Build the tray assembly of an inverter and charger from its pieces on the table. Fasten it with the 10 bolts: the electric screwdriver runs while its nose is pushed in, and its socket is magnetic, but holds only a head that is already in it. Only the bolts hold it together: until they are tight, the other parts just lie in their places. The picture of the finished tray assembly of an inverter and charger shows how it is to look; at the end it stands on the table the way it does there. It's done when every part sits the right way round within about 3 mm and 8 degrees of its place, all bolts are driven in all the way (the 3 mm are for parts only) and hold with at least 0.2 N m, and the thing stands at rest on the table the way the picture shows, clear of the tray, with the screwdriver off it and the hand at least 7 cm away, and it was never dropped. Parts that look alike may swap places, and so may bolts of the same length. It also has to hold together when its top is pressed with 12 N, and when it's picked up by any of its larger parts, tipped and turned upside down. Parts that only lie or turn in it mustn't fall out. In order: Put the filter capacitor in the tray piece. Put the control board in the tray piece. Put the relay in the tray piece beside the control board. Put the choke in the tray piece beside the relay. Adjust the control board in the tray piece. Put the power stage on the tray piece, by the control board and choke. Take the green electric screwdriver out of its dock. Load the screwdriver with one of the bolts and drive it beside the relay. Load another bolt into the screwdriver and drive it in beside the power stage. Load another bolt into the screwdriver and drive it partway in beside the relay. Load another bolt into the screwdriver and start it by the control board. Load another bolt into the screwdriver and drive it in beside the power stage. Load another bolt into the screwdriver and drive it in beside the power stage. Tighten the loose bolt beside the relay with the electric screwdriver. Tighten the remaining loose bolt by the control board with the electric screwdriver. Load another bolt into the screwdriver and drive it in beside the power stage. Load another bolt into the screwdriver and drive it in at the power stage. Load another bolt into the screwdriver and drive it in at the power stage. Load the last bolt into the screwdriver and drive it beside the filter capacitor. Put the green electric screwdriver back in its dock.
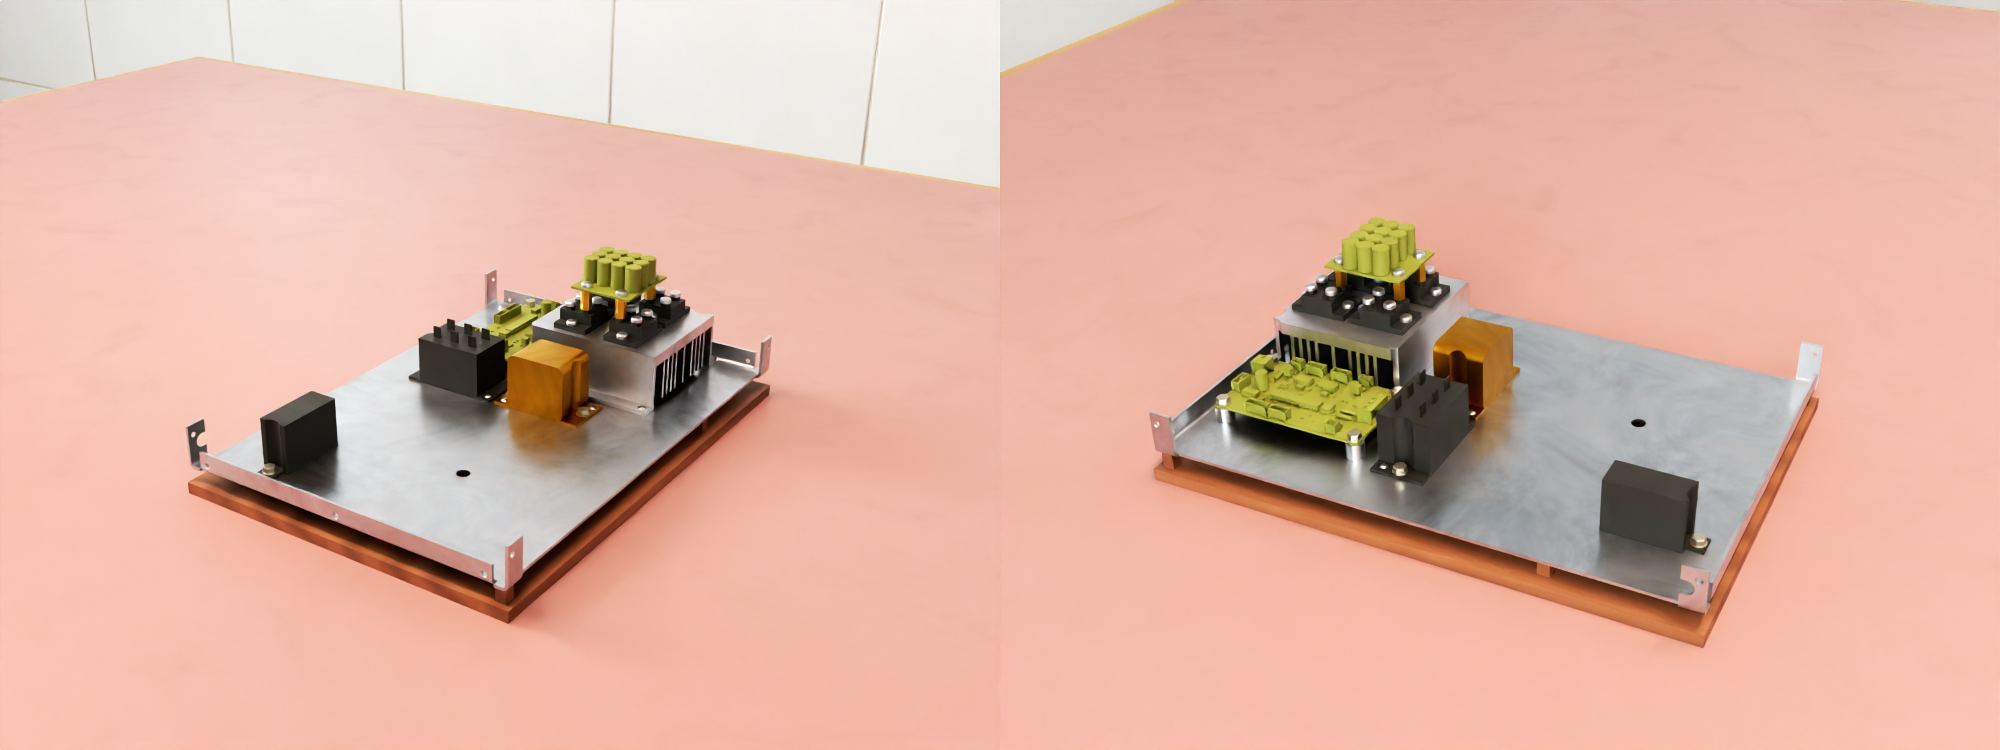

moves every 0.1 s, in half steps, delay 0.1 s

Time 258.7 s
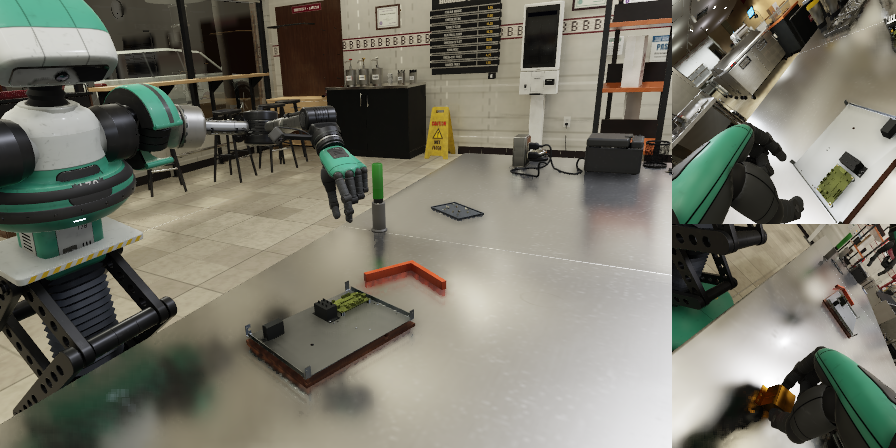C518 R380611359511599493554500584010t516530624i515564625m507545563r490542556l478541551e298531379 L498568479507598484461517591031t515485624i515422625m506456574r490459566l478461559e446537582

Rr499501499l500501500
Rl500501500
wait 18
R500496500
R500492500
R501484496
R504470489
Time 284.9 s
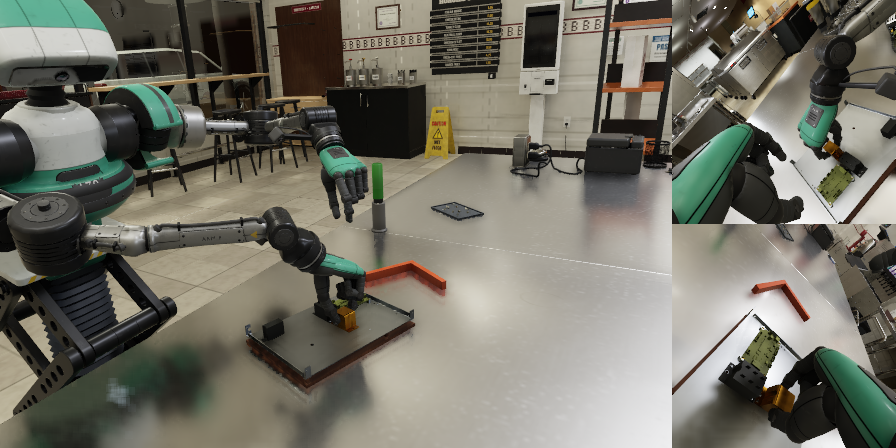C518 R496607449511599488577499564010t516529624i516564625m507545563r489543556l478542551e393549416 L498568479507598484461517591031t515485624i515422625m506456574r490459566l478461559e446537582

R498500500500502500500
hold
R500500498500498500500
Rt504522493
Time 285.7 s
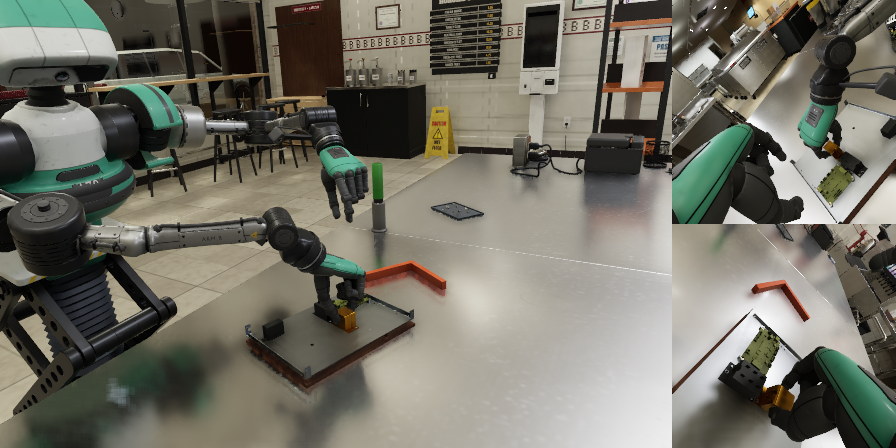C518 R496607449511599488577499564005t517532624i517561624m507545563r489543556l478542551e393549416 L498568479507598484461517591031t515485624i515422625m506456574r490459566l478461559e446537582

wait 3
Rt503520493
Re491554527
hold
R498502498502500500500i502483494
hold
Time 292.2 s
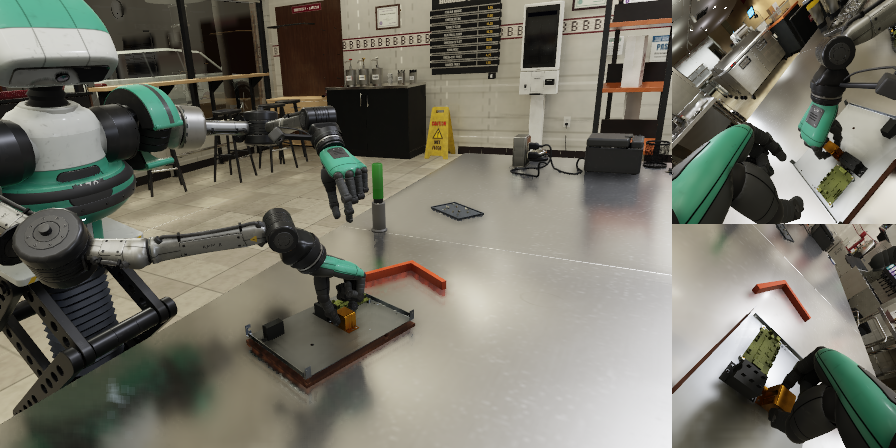C518 R496607449511599489577498564011t516529624i515565625m507545563r489543556l479542551e392556419 L498568479507598484461518591031t515485624i515422625m506456574r490459566l478461559e446537582

Rt500496500i500503500m500499504r500499504l500499503
Rt500492500i500507500m500499506r500499505l500498505
R500498500m500500506r500499506l500497506
Rt499496500i499505500m499500506r501499505l500499504e501492496
Rm499499505r501499505l500500503
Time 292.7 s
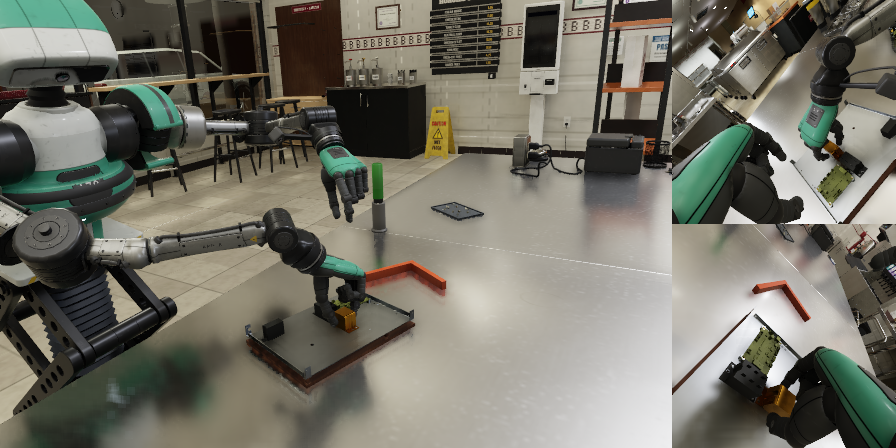C518 R496607449511599489576498564021t515521624i515572625m507544570r490541562l479539557e392555419 L498568479507598484461518591031t515485624i515422625m506456574r490459566l478461559e446537582

Ri500501501m500499504l500500502
Rt500498501i500502501m500500502
R500498500t500499500
R498492500t500499500e500492492
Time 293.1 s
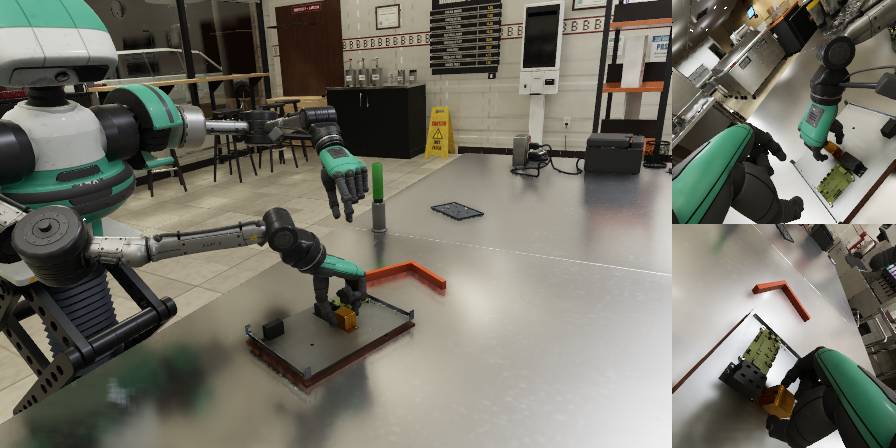C518 R496607449511599489577498564024t515520625i515574626m506543574r490541565l479539559e392555419 L498568479507598484461517591031t515485624i515422625m506456574r490459566l478461559e446537582

R498482502
R498470502e501482484
R498458502
R498452502
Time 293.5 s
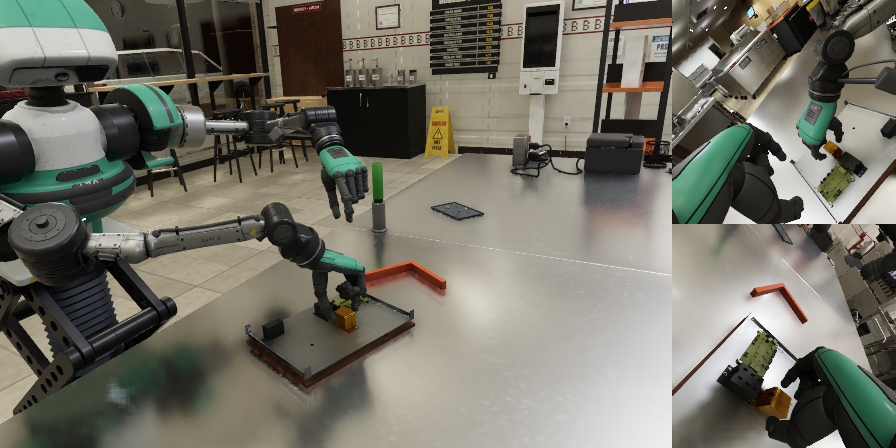C518 R496602449512599489577498564024t515520624i515574626m506544574r490541565l479539559e392552416 L498568479507598484461517591031t515485624i515422625m506456574r490459566l478461559e446537582

R498456502
R498468500
R498482500
hold
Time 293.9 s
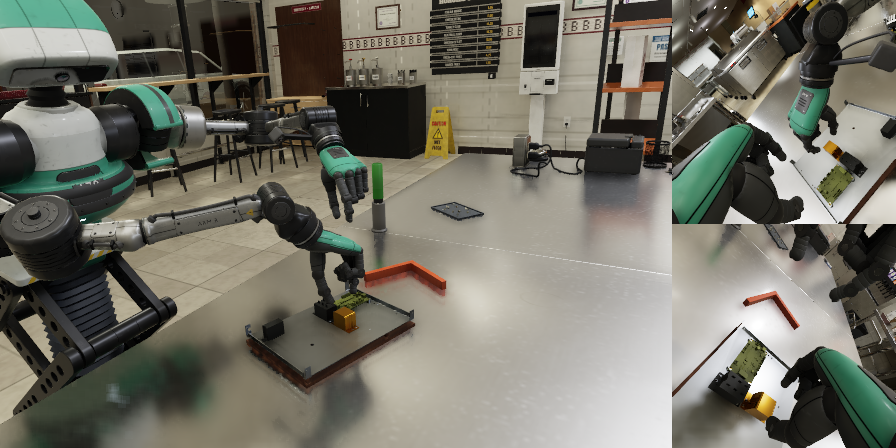C518 R495595449512599489577498564024t515520624i515574626m506544574r490541565l479539559e392549414 L498568479507598484461518591031t515485624i515422625m506456574r490459566l478461559e446537582

R500500500
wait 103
Lt500502501i500497501m500500502
Lt500509502i502489502m499497518
Lt500518501i505482501m498481539
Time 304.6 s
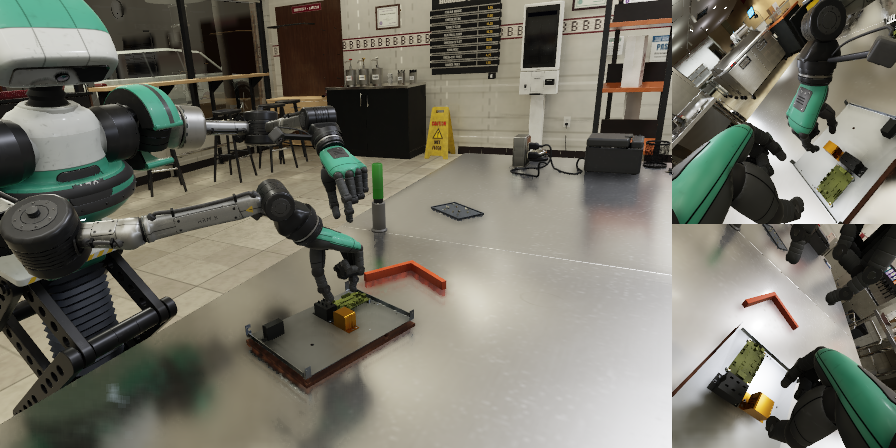C518 R495595449511599489577498564024t515520624i515574626m506544574r490541565l479539559e392549414 L498568479507598484461517591042t515491626i516413627m506456587r490459566l478461559e446537582

Lt500522498i506482499m500449545
Lt501517497i506485497m501447530
Li504491498m502465510
Lm501481500
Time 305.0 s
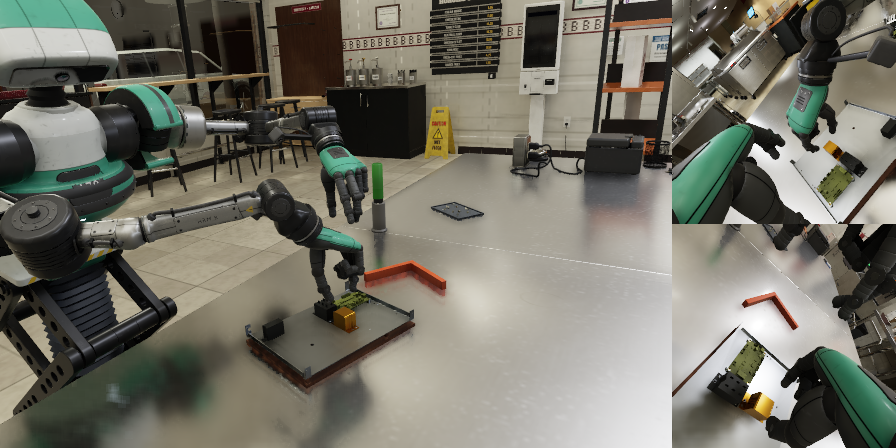C518 R495595449511599489577498564024t515520624i515574626m506544574r490541565l479539559e392549414 L498568479507598484461517591096t515511623i523395624m506401626r490459566l478461559e446537582

Lt500502500
hold
hold
hold
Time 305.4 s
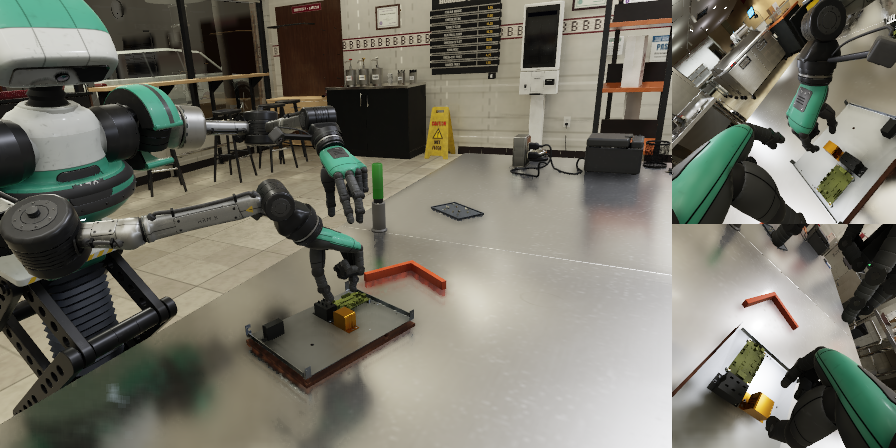C518 R495595449511599489577498564024t515520624i515574626m506544574r490541565l479539559e392549414 L498568479507598484461518591096t515512623i524394624m506394625r490459566l478461559e446537582

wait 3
Lt500498501i500502501m500502500
R493496493500502500500 L500506498500498500500
R485492483500504498500 L501514494502496500500t500497501i500501500
R471488463502508498500 L500528490504494503500t500496501i500505500m500505500
R456482446504512499500 L501540484505490505500t500494501i500505500m500507500
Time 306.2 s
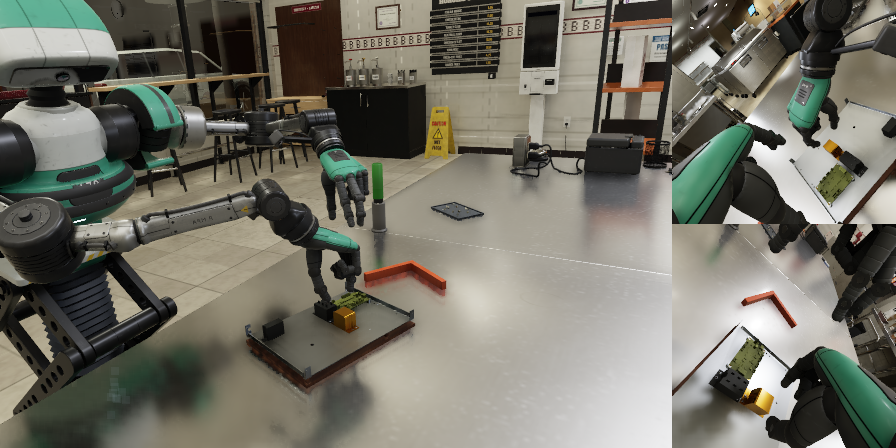C518 R492593445512599489578497562024t515520624i515574626m506544574r490541566l479539559e389551409 L498571478506599485459516590095t515509624i523400626m506397625r490459566l478461559e447538581

R442476433505516497500 L502554480507486506500t500494500i500507499m500511500
R435474426507518497500e428506422 L504564478509482506500t499494500m500506500
R432472421507518497500 L504570478511480506500t499491500i500503498m500508500
R435472419507518497500 L507572477511480504500t500489500i500506499m500506500
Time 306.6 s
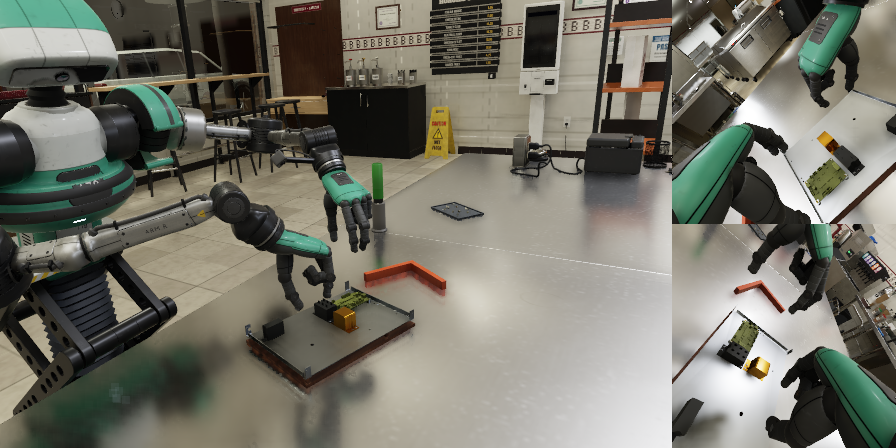C518 R480588430514599492585493552024t515520624i515574626m506544574r490541566l479539559e375552393 L499584474503600492448508585077t515500625i523408626m506407625r490459566l478461559e450543575

R435472419507518497500 L505570476509482504500t500490500i500504500m500505500
R435470419506520499500 L504564478509484504500t500497500i500505500m500505500
R431472419506520499500 L501548484508488502500t500497500i500504500m500505500
R429472416506518499500e415486458 L500532488506490501500t500495500i500503500m500503500
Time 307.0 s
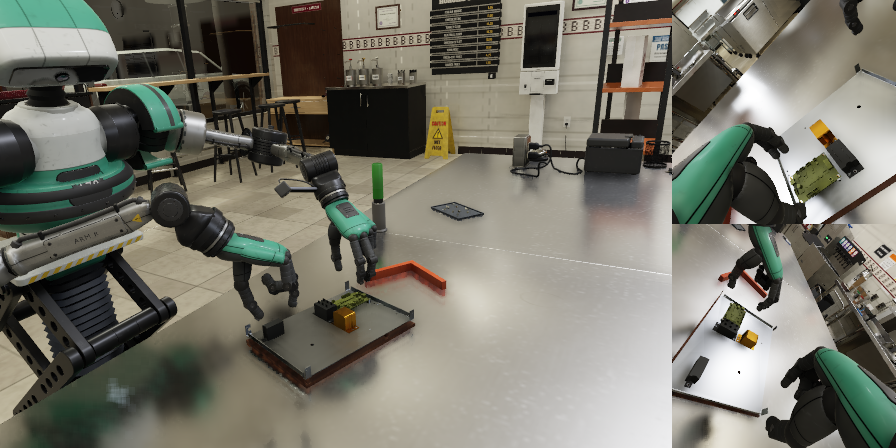C518 R465582411515599494592488537024t515520624i515574626m506544574r490541566l479539559e359552383 L500598470500600499438500578061t515491625i523415625m506415625r490459566l478461559e452549568

R427474418508518500500 L499516494t501482498i500508500m500507499r500500497l501500498
R429472418509518498500 Lt502471495i499514499m500514498
R430472421507518497500 L500500500t500505500i500499500m500499500r500500501l500500501
R433470419506518499500 Li501494500m500494501r500500502
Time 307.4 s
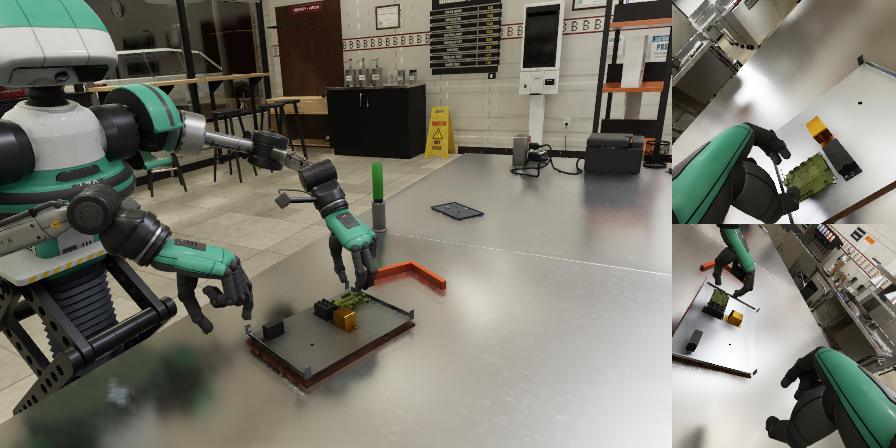C518 R452577396516599497595485526024t515520624i515574626m506544574r490541566l479539559e340549376 L500600469500600500436500577032t516472623i523424625m506424624r490460564l479461558e452550566

R431472419508520500500
R431474419508520500500
R435478426506518499500e427466496
R444478436504514499500
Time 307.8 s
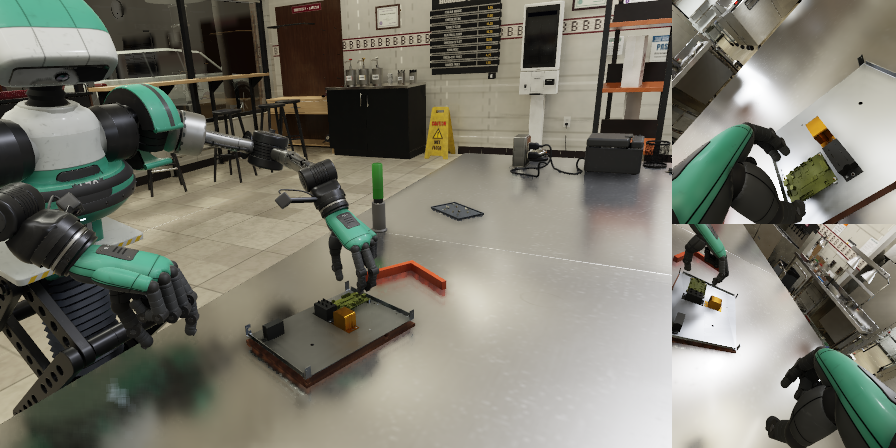C518 R437571378517598500598483510024t515520624i515574626m506544574r490541566l479539559e324543374 L500600469500600500436500577058t515489624i524417625m506416625r490459566l479461560e452549566

R457482450504510501500
R472490468504508501500
R487496483
R495498495
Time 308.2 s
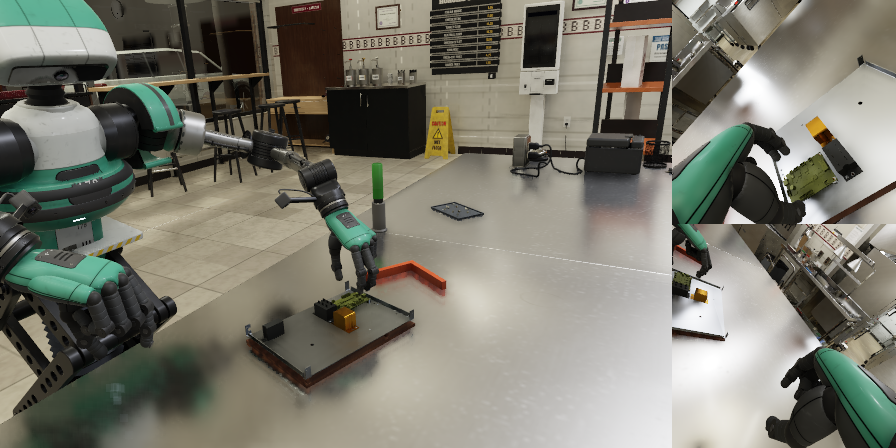C518 R432569372517598501598483505024t515520624i515574626m506544574r490541566l479539559e317540374 L500600469500600500436500577058t515490624i524417625m506416625r490459566l479461560e452549566

hold
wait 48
L500500500
L498506500500498500500
L498514500500496500500
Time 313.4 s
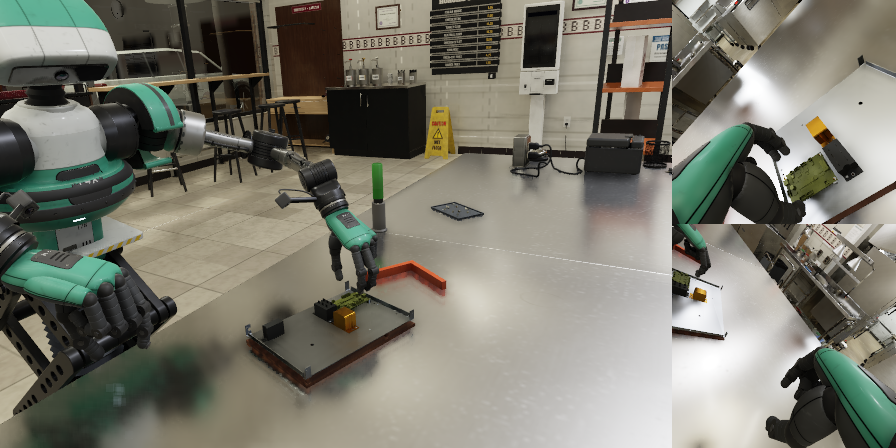C518 R432569372517599501598483506024t515520624i515574626m506544574r490541566l479539559e317540374 L500600469500600500436500577058t515490624i524417625m506416625r490459566l479461560e452549566

L498524500500496502500
L498532500500496502500
L498532500
L498524500
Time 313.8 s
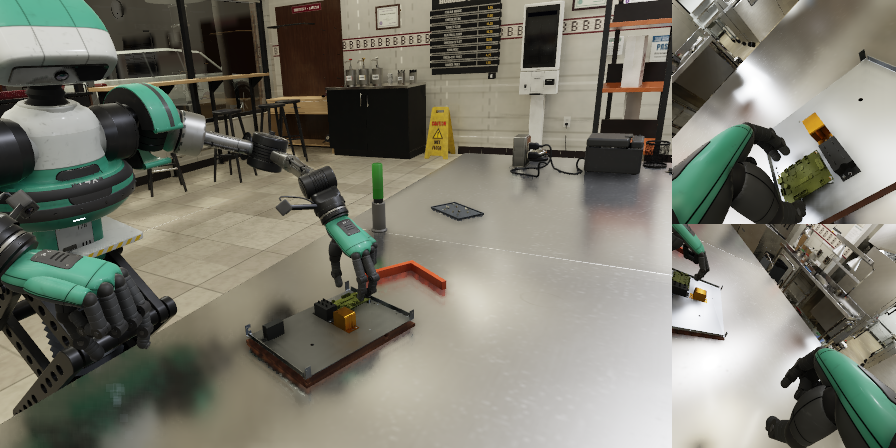C518 R432569372517599501598483506024t515520624i515574626m506544574r490541566l479539559e317540374 L500605469499600500434499575058t515490624i524417625m506416625r490459566l479461560e451552565

L500516500
L500510502t500497500i500502500m500502500
Li500501500m500501500
L500500500t500494500i500503500m500502500r500500498l500500498
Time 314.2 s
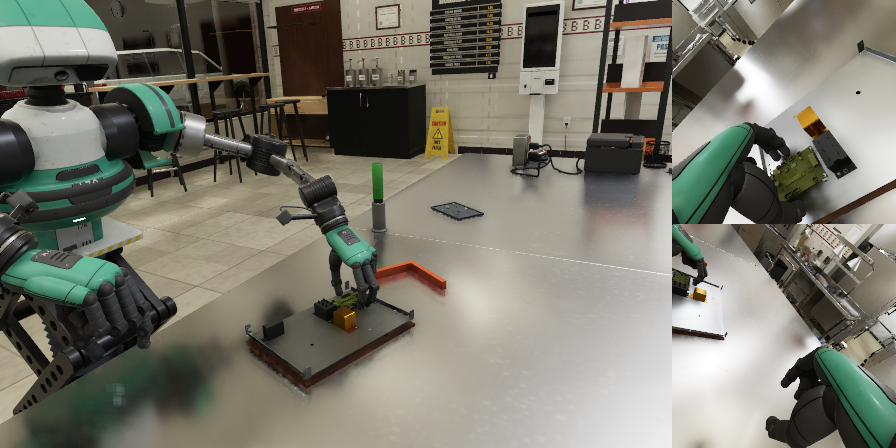C518 R432569372517599501598483506024t515520624i515574626m506544574r490541566l479539559e317540374 L500609469499600500434499575055t515488624i524418625m506417625r490459566l479461560e451552565

Lt500495500m500502500r500500497l501500497
Lt500496500i500502500m500502500r500500497
Lt500501500m500502500r500500502l500500502
Lt500499500i500502500m500502500
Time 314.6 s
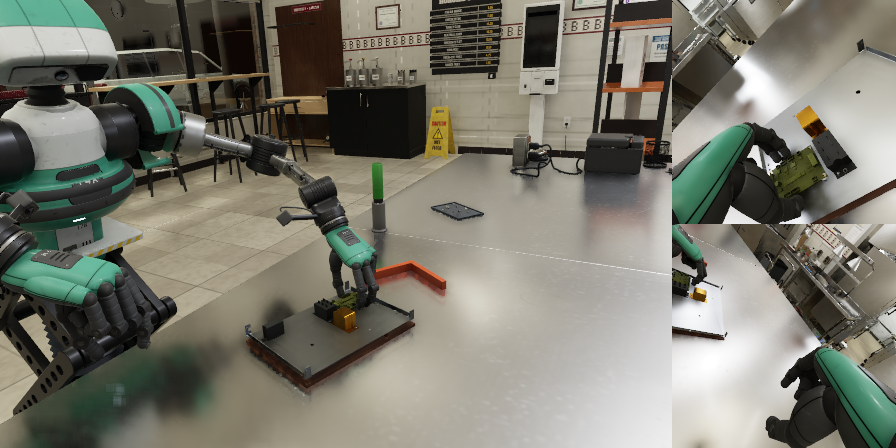C518 R432569372517599501598483506024t515520624i515574626m506544574r490541566l479539559e317540374 L500609469499600500434499575048t515483624i524420625m506419625r490459563l479461557e451553565

Li500501500m500501500l500500502
Lt500495500i500502500m500502500r500500499l500500499
Li500502500r500500497l500500497
Lt500496500i500503500m500502500
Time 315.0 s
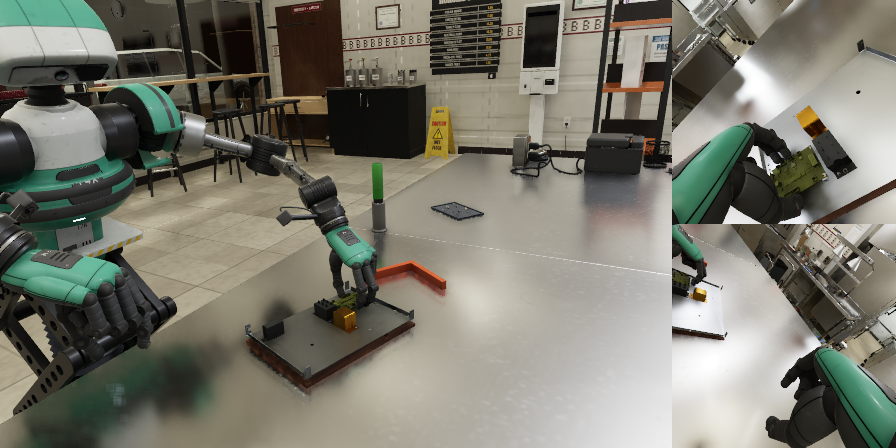C518 R432569372517599501598483506024t515520624i515574626m506544574r490541566l479539559e317540374 L500609468499600500434499575044t515481624i524422625m506421625r490459565l479461559e451553565

Lt500497500i500503500m500503500r500500497l501499498
Lt500496500l500499498
Lt500496499i500503499m500503499r500499498
Lt500496499m500503499
